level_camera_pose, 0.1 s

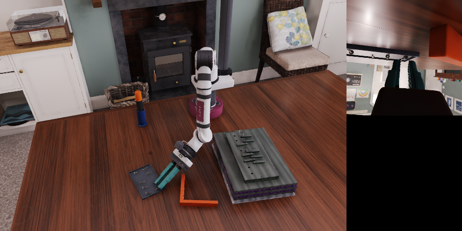R -92 819 696, -70 50 -52, 60 0 -80, 12. Camera 1604, -3 59 81, 100 5 0
R477705424430550448560500420012

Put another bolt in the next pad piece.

R477706424430550448560500420012
